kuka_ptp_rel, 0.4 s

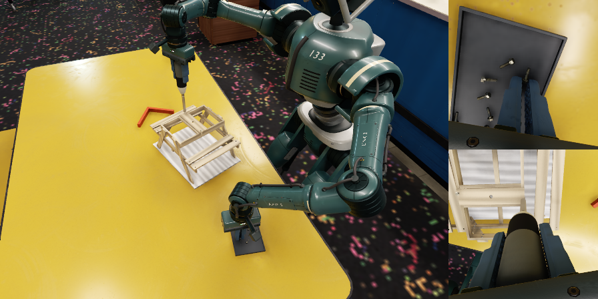R joints 102 45 -86 98 100 -101 24, 467 -210 324, 0 1 -100, 49 -87 0, 36. L joints 78 51 -110 95 78 -61 129, 442 275 15, 0 0 -100, 99 -16 0, 6. Torso joints 408. Base. Camera 667 712 885, -26 -66 -70, -93 37 0

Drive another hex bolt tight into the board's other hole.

R: PTP_REL {A1 -0.73, A2 0.12, A3 -0.23, A4 0.20, A5 -0.56, A6 0.67, A7 -0.06}
R: GRIP(0.0)
L: PTP_REL {A1 -0.02, A2 -0.54, A3 0.13, A4 0.14, A5 -0.15, A6 -0.27, A7 0.70}
L: GRIP(0.3)
